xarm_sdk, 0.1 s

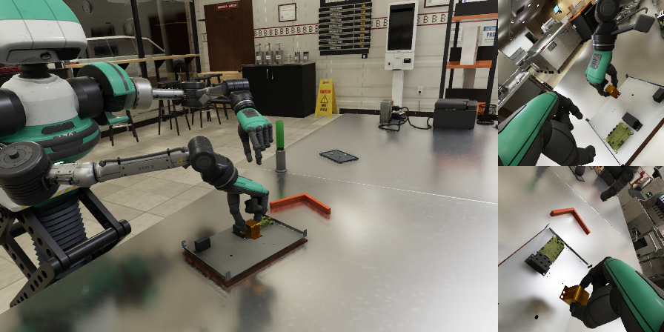R 634 98 88, 12 -4 -99, 29 96 0, 10, tips 16 30 124, 15 64 125, 7 45 63, -11 43 56, -22 42 51. L 559 251 194, 14 -10 -98, -81 57 -17, 31, tips 15 -15 124, 15 -78 125, 6 -44 74, -10 -41 66, -22 -39 59. Base. Camera 1040 -516 484, -52 79 -32, 85 53 -6
right.set_servo_cartesian([633.6, 98.3, 88.4, -179.7, 7.6, 163.0])
right.set_gripper_position(88)
right.move_thumb(15.6, 29.8, 124.1)
right.move_index(15.1, 64.2, 125.0)
right.move_middle(6.8, 45.1, 62.7)
right.move_ring(-10.6, 42.7, 55.9)
right.move_little(-21.8, 41.8, 50.9)
left.set_servo_cartesian([558.8, 251.3, 194.1, -169.9, 0.1, -125.0])
left.set_gripper_position(275)
left.move_thumb(14.7, -15.1, 124.0)
left.move_index(15.4, -78.4, 125.2)
left.move_middle(6.3, -43.7, 74.4)
left.move_ring(-9.8, -40.5, 66.0)
left.move_little(-21.6, -39.0, 59.3)
base.move(0.0, 0.0, 0.0)

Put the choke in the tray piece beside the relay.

right.set_servo_cartesian([628.1, 117.5, 74.9, -179.7, 7.6, 162.6])
right.set_gripper_position(0)
right.move_thumb(17.8, 51.7, 116.2)
right.move_index(18.3, 44.1, 117.7)
right.move_middle(6.8, 45.2, 62.7)
right.move_ring(-10.8, 42.8, 55.5)
right.move_little(-21.3, 41.7, 51.2)
left.set_servo_cartesian([558.6, 251.4, 194.2, -169.9, 0.1, -125.0])
left.set_gripper_position(274)
left.move_thumb(14.6, -15.2, 124.0)
left.move_middle(6.3, -43.7, 74.5)
left.move_ring(-9.6, -40.5, 65.1)
left.move_little(-21.5, -38.9, 59.3)
base.move(0.1, 0.0, 0.0)
